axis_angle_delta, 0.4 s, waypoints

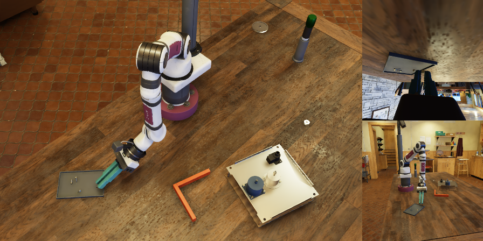R 95 -417 794, -19 -78 -59, 96 -28 6, 6. Camera 673 -657 1880, -42 44 -79, 70 71 2

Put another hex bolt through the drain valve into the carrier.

position: 7.1 11.1 1.9; rotation: 0.28 -0.85 -0.44 27.5; gripper: 0.3
